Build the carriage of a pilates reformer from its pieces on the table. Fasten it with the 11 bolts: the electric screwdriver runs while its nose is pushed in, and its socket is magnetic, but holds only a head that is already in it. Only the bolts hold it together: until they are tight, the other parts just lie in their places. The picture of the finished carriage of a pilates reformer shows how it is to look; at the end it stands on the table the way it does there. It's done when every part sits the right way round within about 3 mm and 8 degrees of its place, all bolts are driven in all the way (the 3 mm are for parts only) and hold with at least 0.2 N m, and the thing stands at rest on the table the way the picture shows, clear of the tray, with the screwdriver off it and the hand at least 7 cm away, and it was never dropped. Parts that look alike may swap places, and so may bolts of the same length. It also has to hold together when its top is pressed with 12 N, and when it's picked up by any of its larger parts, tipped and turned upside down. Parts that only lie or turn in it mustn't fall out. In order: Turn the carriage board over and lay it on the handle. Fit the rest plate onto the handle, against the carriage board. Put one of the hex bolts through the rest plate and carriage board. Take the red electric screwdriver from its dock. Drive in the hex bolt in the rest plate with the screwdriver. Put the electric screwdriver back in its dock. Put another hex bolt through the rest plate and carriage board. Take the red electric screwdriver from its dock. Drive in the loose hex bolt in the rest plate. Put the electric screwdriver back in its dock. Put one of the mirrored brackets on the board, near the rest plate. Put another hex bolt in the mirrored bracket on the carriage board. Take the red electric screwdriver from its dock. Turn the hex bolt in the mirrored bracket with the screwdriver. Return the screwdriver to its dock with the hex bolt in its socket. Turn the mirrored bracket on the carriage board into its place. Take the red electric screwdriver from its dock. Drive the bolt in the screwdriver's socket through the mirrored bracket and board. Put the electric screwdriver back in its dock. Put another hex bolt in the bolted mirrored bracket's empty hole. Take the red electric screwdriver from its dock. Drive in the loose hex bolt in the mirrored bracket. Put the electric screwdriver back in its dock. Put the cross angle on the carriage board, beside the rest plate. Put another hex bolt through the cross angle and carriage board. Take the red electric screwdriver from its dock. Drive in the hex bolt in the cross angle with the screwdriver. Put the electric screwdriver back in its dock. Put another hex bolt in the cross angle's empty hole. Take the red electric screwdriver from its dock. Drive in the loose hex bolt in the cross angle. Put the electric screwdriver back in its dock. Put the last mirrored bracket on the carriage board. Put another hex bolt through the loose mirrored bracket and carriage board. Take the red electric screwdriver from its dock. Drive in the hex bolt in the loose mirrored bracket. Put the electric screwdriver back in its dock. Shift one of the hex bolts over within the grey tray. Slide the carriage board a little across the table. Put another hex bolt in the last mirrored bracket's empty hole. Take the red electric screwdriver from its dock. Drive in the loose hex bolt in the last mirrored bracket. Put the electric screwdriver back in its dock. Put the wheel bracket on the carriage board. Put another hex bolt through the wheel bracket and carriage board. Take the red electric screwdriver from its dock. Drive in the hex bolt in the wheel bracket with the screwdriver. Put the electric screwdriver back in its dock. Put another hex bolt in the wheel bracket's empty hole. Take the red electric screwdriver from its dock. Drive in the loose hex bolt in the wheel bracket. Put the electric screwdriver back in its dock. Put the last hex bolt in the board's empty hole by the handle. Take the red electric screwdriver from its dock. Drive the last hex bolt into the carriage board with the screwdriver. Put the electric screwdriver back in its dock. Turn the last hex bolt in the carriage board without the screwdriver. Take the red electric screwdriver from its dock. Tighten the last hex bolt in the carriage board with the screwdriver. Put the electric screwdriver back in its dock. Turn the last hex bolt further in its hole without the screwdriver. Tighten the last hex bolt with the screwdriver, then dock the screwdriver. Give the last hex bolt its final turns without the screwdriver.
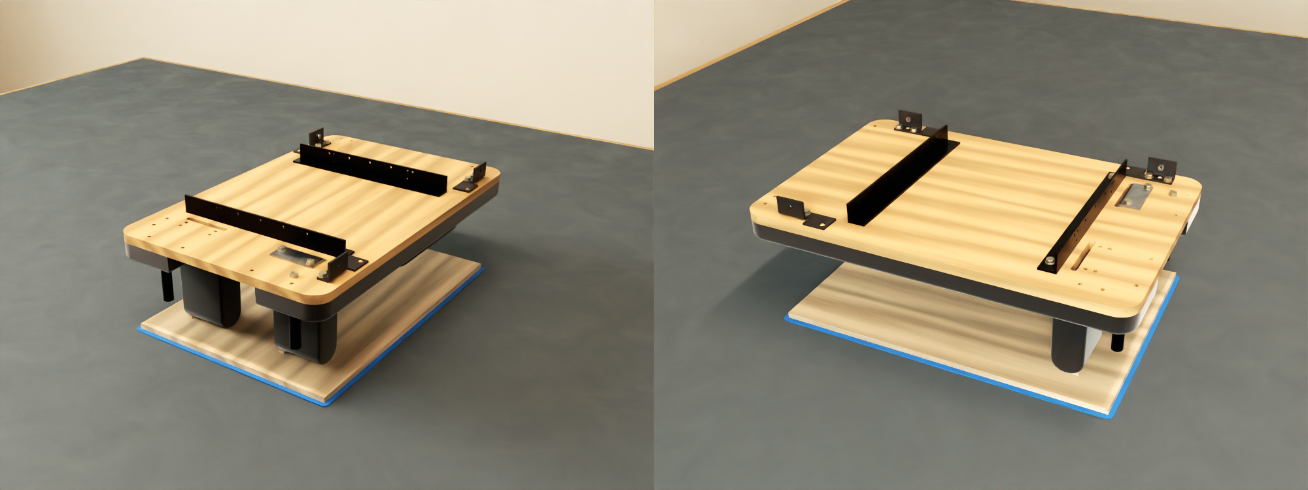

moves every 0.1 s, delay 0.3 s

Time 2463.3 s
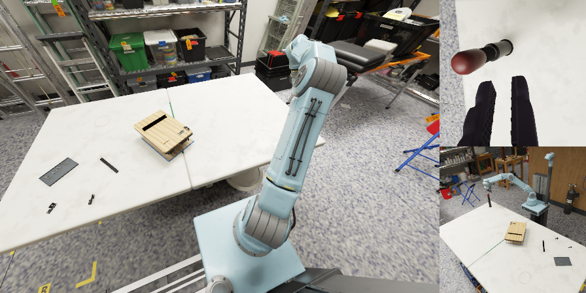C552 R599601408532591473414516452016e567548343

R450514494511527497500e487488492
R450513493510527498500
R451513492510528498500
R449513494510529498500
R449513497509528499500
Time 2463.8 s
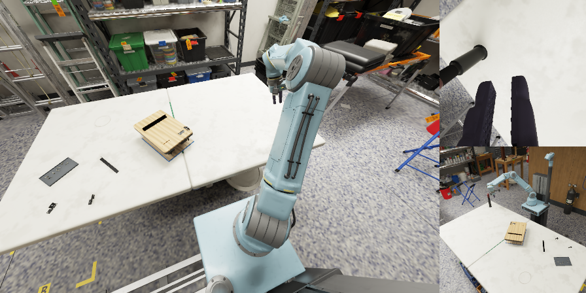C552 R571610405525594478404527505016e558540338

R447514497509528499500
R447513494508528499500
R447511492508528500500e481497498
R449511493508529500500
R451511494507529500500
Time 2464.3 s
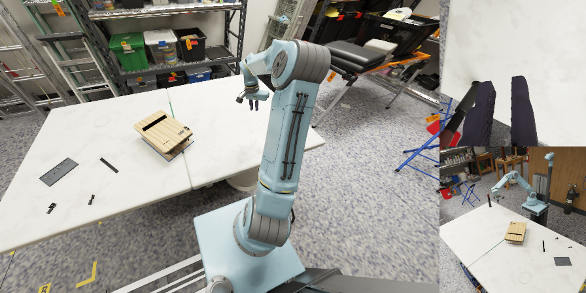C552 R542617402518597484421524557016e547537337

R451512495507528500500
R451514495507528501500
R450514495506529502500e478503503
R449513495505529502500
R448513494505528502500
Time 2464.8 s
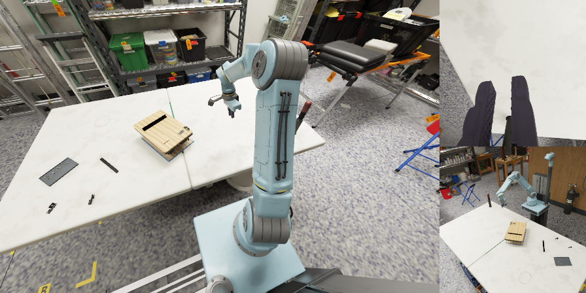C552 R514624399511599490463513592016e535536337

R449513494505528502500
R450513496505529502500e473507502
R452512497504528502500
R456512496504525503500
R462511496503521503500
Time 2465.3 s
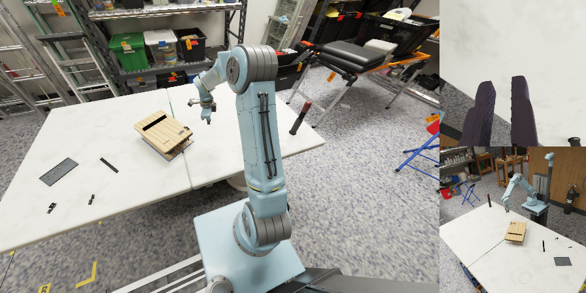C552 R486631397504600496517504599016e520538338

R473509497502515502500
R483506499502510501500
R492502500501505501500
R499500500
R501500500
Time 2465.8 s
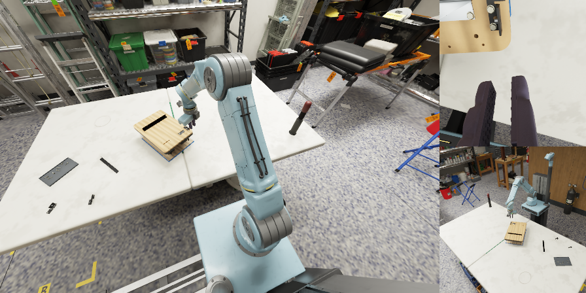C552 R466637395500600500553500585016e507542339

hold
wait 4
B500502500
B500508500
B500517500
B500525500
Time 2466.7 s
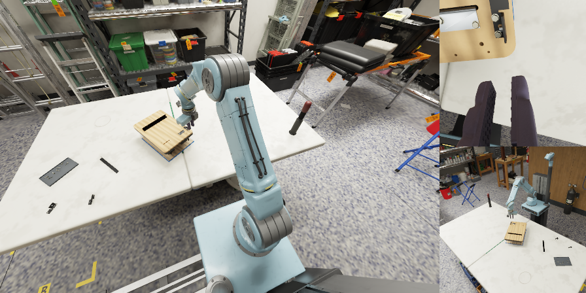C552 R465637395499600501555500583016e505543338

B500533500
B500540500
B499546500
B499552500
B500557500
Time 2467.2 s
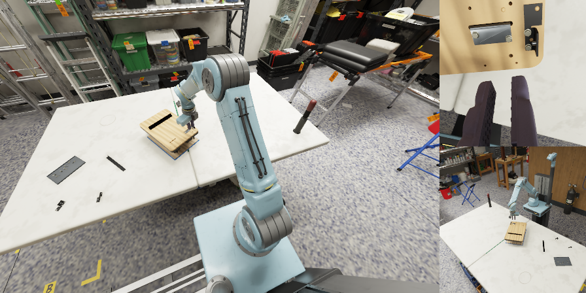C552 R465637395499600501555500583016e505543338

B500561500
B500565500
B500567500
B499567500
B499568500
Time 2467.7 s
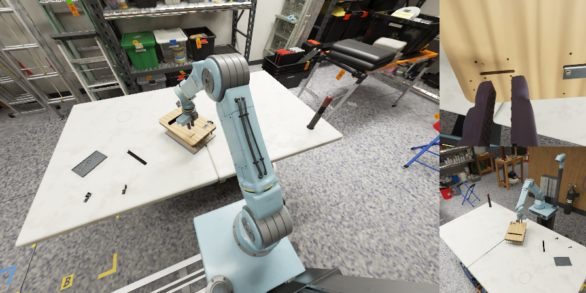C552 R465637395499600501555500583016e505543338

B500566500
B500564500
B500562500
B500558500
B499554500
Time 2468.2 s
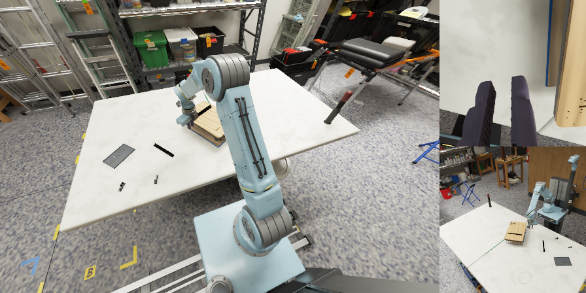C552 R465637395499600501555500583016e505543338

B499548500
B500542500
B500535500
B500528500
B500519500
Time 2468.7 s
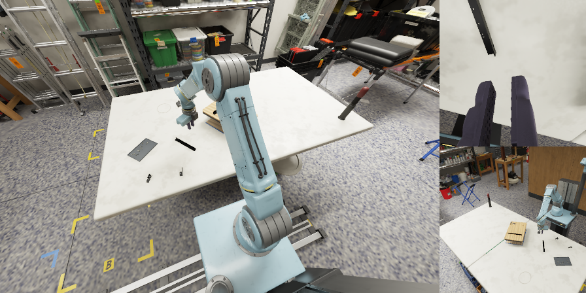C552 R465637395499600501555500583016e505543339

B500511500
hold
hold
hold
hold
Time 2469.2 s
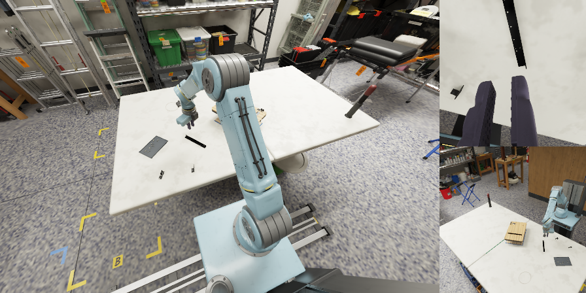C552 R465637395499600501555500583016e505543339

hold
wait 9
R500501500
R499507500
R498515499
R498524499
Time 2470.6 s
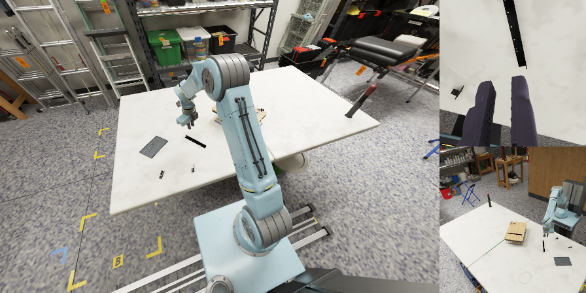C552 R465637395499600501555500583016e505543338

R499532499
R498537499
R498538498
R499532499
R500524500
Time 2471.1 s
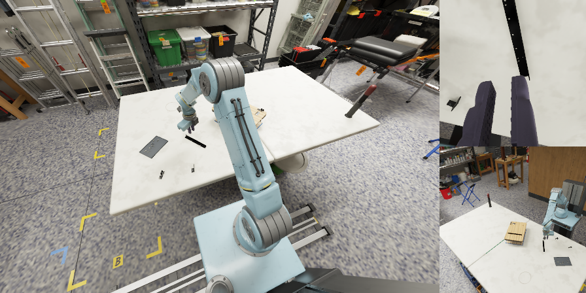C552 R464647395499600501555500583016e503547342

R500516499
R500510499e501506505
R500505500
R500503501
hold
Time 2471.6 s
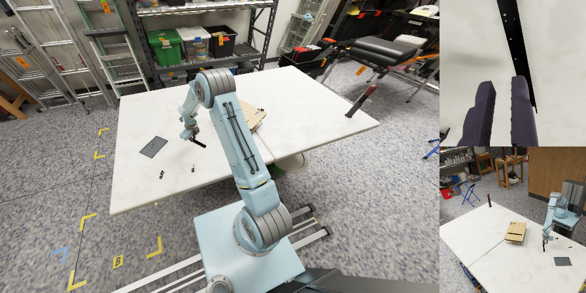C552 R464663394499600501556500583016e499555347

hold
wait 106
R500501500
R500505501
R500508501
R500508501500501500500
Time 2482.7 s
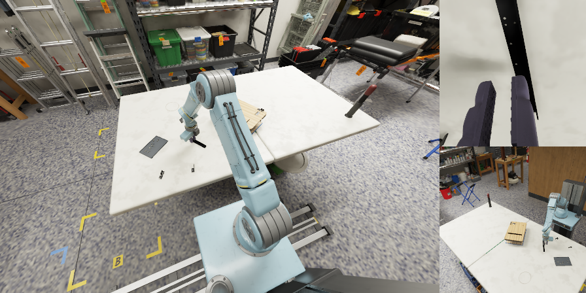C552 R464664394499600501555500583016e499556348

R500506501
R500505501
R500503500
R500502500
R501501501
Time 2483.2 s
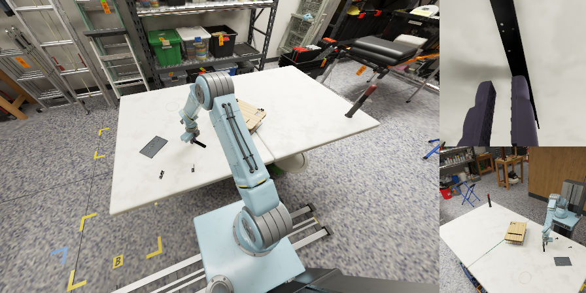C552 R464668395499600501556500583016e498558349

R501500503
R502500503
R502501502
R501501502
R501501503
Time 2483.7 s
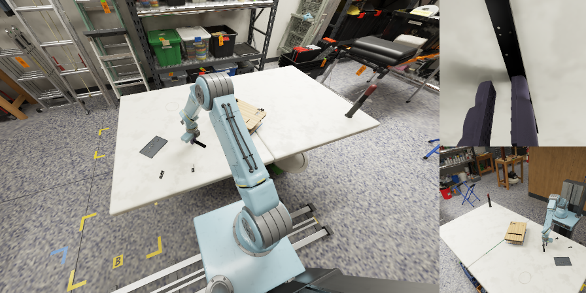C552 R464669395499600501556500583016e498559350

R501501503
R501502502
R501502502
R502501503
R502501503
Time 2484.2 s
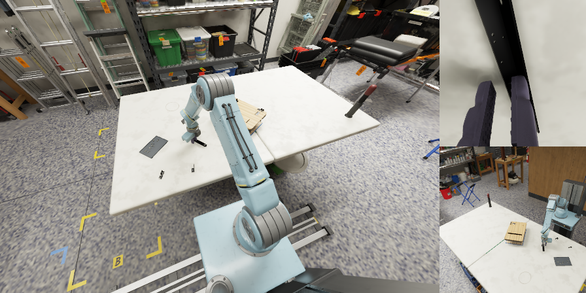C552 R465669397499600501556500583016e499560351

R501501502
R501500502
hold
hold
hold
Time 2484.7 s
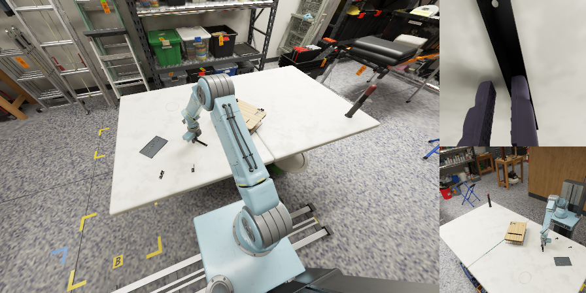C552 R465670398499600501556500583016e499561351

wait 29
R500501500
R500502500
R500502499500499500500
R500502499
hold
hold
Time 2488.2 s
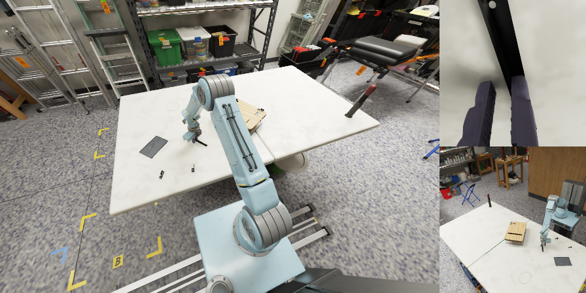C552 R466670398499600501556500583016e499561352

R501500500500500500484
hold
R500500500
hold
hold
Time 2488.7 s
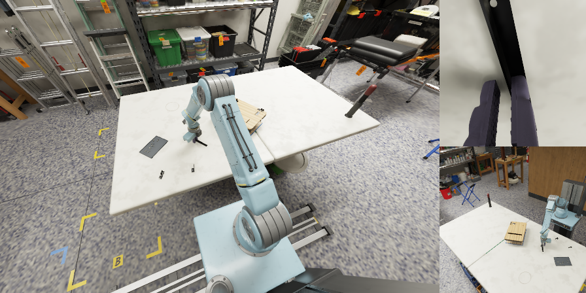C552 R466671398499600501555500583005e499561352

hold
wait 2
R500498500
R500492500
R500487500
R500487500
